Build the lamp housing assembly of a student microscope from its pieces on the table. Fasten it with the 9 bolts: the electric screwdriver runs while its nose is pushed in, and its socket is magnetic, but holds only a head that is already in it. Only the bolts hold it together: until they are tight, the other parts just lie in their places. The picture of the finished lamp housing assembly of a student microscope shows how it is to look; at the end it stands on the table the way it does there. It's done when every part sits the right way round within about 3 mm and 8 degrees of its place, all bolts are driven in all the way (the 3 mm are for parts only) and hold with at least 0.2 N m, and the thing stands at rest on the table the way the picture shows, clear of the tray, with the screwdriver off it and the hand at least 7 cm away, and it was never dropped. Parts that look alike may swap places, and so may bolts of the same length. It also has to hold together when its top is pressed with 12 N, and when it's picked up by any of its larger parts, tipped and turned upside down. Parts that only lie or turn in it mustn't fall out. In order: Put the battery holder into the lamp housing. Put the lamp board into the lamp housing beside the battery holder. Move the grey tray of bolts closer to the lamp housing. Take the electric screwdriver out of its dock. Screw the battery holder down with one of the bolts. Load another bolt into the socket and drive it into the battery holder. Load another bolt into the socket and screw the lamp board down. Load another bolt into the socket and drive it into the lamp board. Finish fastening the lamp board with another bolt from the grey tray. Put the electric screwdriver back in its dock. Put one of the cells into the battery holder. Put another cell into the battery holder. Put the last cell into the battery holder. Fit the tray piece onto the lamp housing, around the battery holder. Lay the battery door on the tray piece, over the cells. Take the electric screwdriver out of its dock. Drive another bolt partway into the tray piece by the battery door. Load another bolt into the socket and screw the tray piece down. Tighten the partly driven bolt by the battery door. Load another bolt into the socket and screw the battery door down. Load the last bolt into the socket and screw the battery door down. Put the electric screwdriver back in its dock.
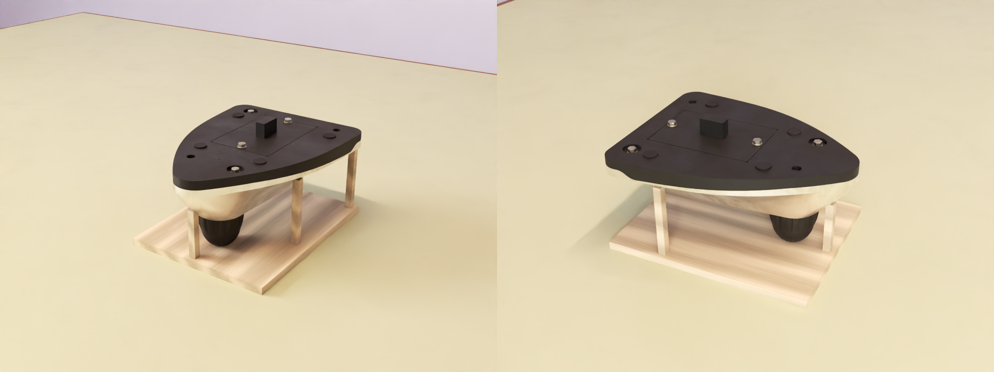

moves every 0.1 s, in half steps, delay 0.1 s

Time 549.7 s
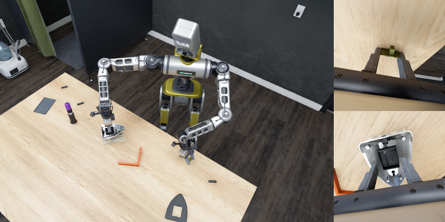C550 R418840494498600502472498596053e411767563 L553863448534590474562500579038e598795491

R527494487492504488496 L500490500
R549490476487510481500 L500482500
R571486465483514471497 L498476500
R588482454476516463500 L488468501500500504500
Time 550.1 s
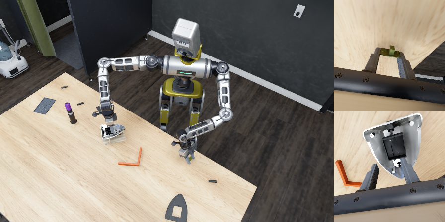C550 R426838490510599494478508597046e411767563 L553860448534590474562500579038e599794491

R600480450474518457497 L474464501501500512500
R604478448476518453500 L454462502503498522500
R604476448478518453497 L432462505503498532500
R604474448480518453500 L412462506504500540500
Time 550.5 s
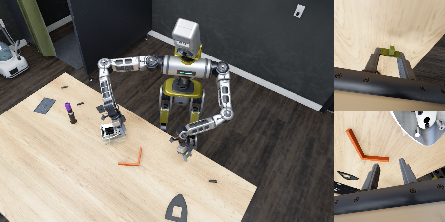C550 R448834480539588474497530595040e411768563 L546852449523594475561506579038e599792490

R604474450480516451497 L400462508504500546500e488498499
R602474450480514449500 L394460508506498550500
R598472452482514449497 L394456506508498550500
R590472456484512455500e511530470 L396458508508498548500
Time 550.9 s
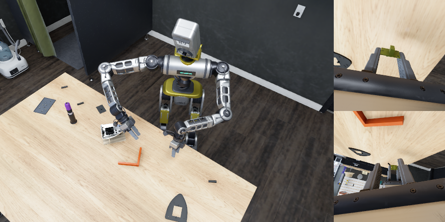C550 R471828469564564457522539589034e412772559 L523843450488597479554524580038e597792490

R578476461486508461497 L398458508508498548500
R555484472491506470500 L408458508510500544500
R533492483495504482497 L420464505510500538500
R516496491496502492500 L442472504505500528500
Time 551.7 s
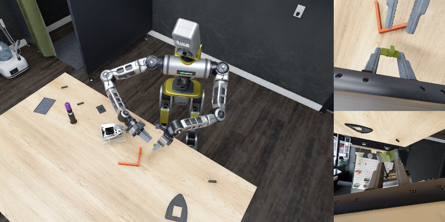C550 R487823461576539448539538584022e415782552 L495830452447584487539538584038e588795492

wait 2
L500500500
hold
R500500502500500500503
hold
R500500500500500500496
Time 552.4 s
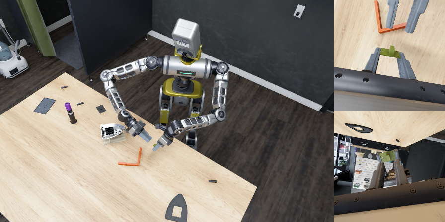C550 R487823461576539447539538584024e415782552 L495830452447584487539538584038e588795492

hold
hold
hold
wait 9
R504502496
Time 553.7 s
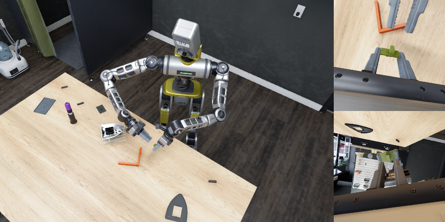C550 R487823461576539447539538584020e415782552 L495830452447584487539538584038e588795492

R508504492500500500497
R515510485
R525514481500500502497
R527514481
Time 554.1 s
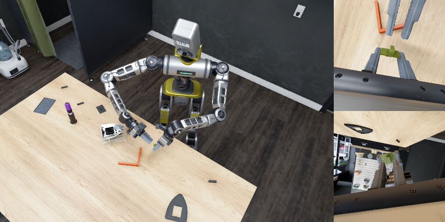C550 R489824459576539447539538584017e416783550 L495830452447584487539538584038e588795492

R521512483
R513508487
R508504494
R504502496502502500500
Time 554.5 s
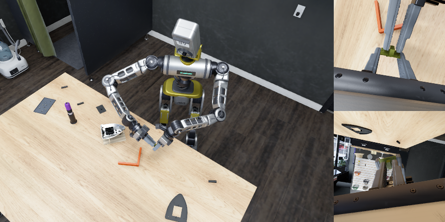C550 R494827455575540448538538584014e419786545 L495830452447584487539538584038e588795492

R504502498
R502500500500500500500
R500500500
hold
R500500500500500500497
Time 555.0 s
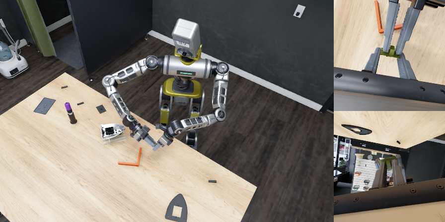C550 R494827455575540447539538584014e419786544 L495830452447584487539538584038e588795492

hold
R500500500500500500497
hold
hold
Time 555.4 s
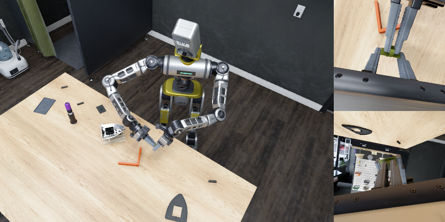C550 R494827455575540447539538584007e419786544 L495830453447584487539538584038e588795492

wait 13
L500500500500500500509
hold
hold
hold
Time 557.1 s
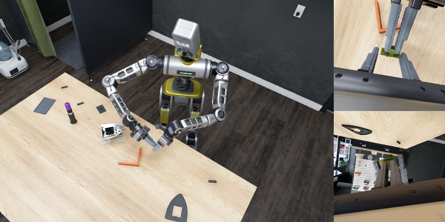C550 R494827455575540447539538584007e419786544 L495830452447584487539538584047e588795492

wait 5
L502498500
L504494502
L510486504
L516476503
L522464505
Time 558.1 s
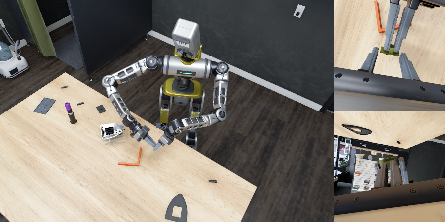C550 R494827455575540447539538584007e419786544 L497828453447584487539538584047e589795492

R498496498502504498500 L526456507
R490482490506512490500 L528456507
R481466483511520482500 L526462507
R471446473517532471500 L518474505
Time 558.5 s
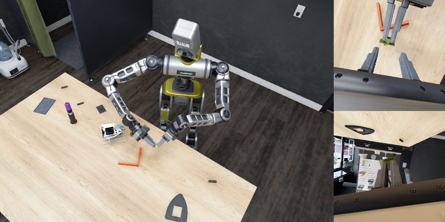C550 R493825454574539445544535583007e418785545 L502820454447584487539538584047e594793490

R460432464522542461500 L510482502
R450432462526548453500
R444436464526550451500 L502498500
R439446467528550451500
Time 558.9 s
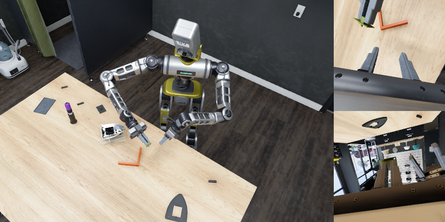C550 R485812447565529430572505569007e416779547 L505816455447584487539538584047e597792490

R435458471528550449500
R431470477528550449500
R427480483528550451500
R425490489526550451500e495472512
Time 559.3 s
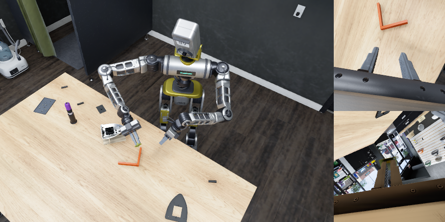C550 R469802440542526413586457529007e414767548 L505816455447584487539538584047e597792490

R424500495528552451500
R426510501528552451500
R428512507526550453500
R431522517528550453500
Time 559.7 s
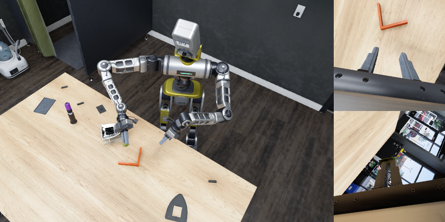C550 R454801439520532407569429490007e413762551 L505816455447584487539538584047e597792489

R435526523528552453500
R439532531528552455500
R443536536526552457500
R452538544526552457500
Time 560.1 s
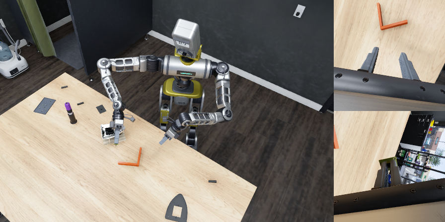C550 R438808444496551414523417450007e412761555 L505816455447584487539538584047e597792489

R458542552528552457500
R464542558528552459500
R471544563530552461500
R479546569530552463500
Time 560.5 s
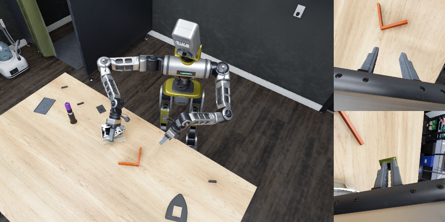C550 R429817456485571432473430433007e411761559 L505816455447584487539538584047e597792489

R487546575533552465500
R495548580535552465500
R501548582535552467500
R508548586537552468500
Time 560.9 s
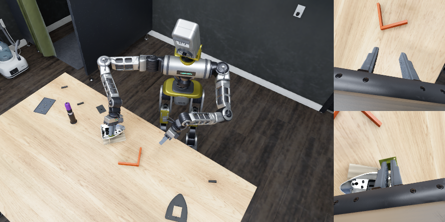C550 R426828473485590459431461439007e411762562 L505816455447584487539538584047e597792489

R514546588539550470500
R517542579535544475500
R517536569531538481500
R514526551523528487500
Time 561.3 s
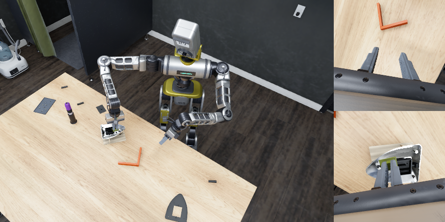C550 R429837490494599486409489459007e411763564 L505816455447584487539538584047e597792489

R509516532516516491500
R505506516508506496500
hold
R500500500500500500500
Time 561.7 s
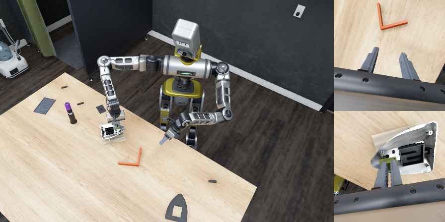C550 R431841498500600499404500472007e411763564 L505816455447584487539538584047e597792489

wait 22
R500502500
R500506502
R500512502502500500500
R498522502
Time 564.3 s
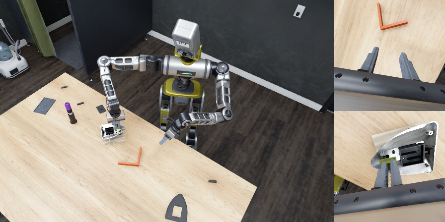C550 R431841498500600499404500472007e411763564 L505816455447584487539538584047e597792489

R498532500e501496486
R500534500
R500530502
R500520500 L500502500
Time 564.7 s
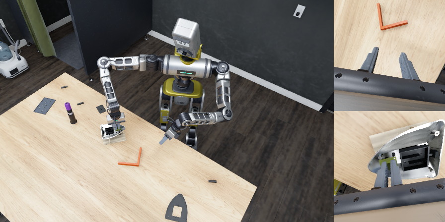C550 R431846498500600500404500472007e411763561 L505815455447584487539538584047e597791490

R500510500
R500504500
R500502500
hold
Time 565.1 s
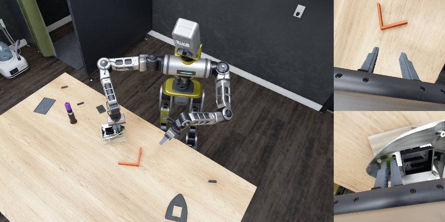C550 R431850498500600500404500472007e411764560 L505816455447584487539538584047e597791490

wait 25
R498502500
R498504500502500500500
R500504502
R500504500
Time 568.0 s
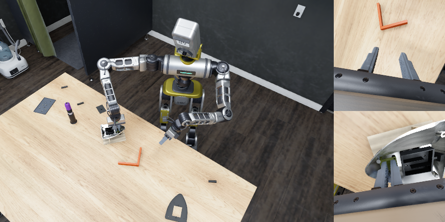C550 R431851498500600501404501472007e411764560 L505816455447584487539538584047e597791490

R500504500
hold
hold
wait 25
R502498500498500500500
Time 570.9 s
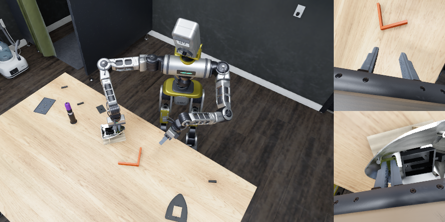C550 R431852498500600501404501472007e411764559 L505816455447584487539538584047e597791490

R502500500
hold
R500502500
hold
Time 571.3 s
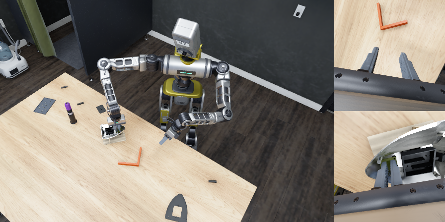C550 R431852498500600500404500472007e411764560 L505816455447584487539538584047e597791490

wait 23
R500500500500500500508
hold
hold
hold
hold
hold
hold
hold
hold
hold
R500498500
R500490500
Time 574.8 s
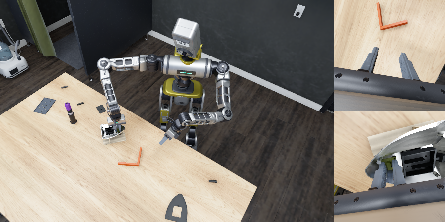C550 R431852498500600500404500472015e411764560 L505816455447584487539538584047e597791490

R500478500
R500466500
R500462500
R500468500
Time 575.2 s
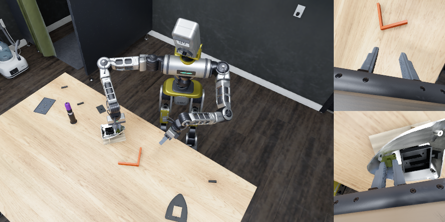C550 R431847498500600500404500472015e411763561 L505816455447584487539538584047e597791490

R500480500
R500490500
hold
hold
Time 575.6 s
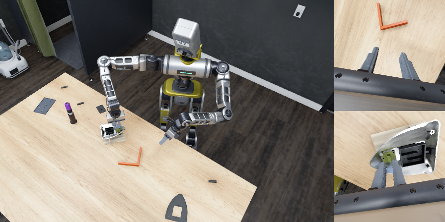C550 R431842498500600500404500472015e411763563 L505816455447584487539538584047e597791490

hold
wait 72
R504496500 L506500502498502500500
R510486498 L518498503496506498500
R522468497 L540498504494512494504
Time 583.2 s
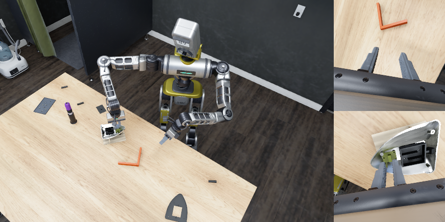C550 R431841498500600500404500472015e411763563 L506816455447584487541538583047e597791490

R536450496 L564496509490518492500
R548434496 L585494514488524491509
R558424494 L599496514485530487500
R562420493 L605496514485532487504e587484514
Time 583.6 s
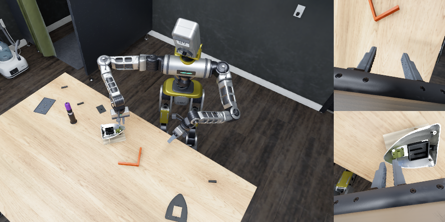C550 R439831498500600500404500472015e411762563 L518815457450586487552542574056e609791491

R562418491e505476468 L607496516485534487500
R558422492 L609496517485534487504
R554430494 L609494517487534487500
R542446496 L607496518487534485504
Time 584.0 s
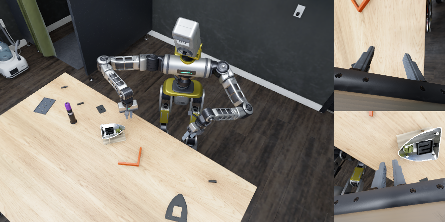C550 R453812496500600500404500472015e412757556 L545814461457589489575543550064e628787496

R528464497 L607494518487536487500
R516480497 L607494518489536486504
L605494518489534486500
L605496516489534486505
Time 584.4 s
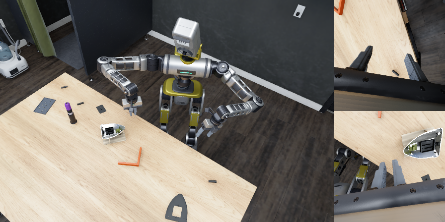C550 R459804496500600500404500472015e413754551 L569812465464593491589538524072e645783506

L607494514489536486500
L607494516492536488504
L607494518492536488500
L607494518491536486500
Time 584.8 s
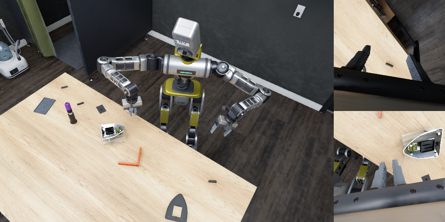C550 R459804495500600500404500472015e413754551 L589811469469595492595531500081e658776520

L605494518491536486500
L605494516494536488504
L607494516494538488500
L607494516494538488504e518468557
